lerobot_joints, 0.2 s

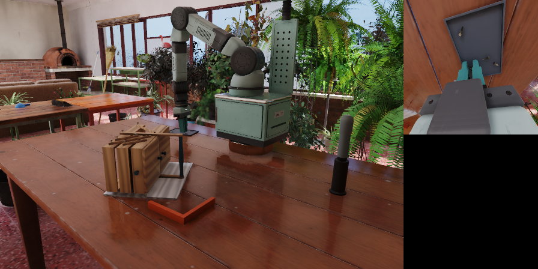R joints 77 54 -7 121 32 11 -37, 37 -394 785, -2 7 -100, -97 -23 0, 12. Camera 1039 683 1165, -70 -66 -27, -68 73 -1
{"j1.pos": 77.4, "j2.pos": 53.9, "j3.pos": -7.3, "j4.pos": 121.5, "j5.pos": 32.3, "j6.pos": 10.9, "j7.pos": -37.4, "grip.pos": 13}

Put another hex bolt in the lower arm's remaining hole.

{"j1.pos": 77.5, "j2.pos": 54.2, "j3.pos": -7.2, "j4.pos": 121.4, "j5.pos": 32.6, "j6.pos": 10.7, "j7.pos": -37.2, "grip.pos": 13}
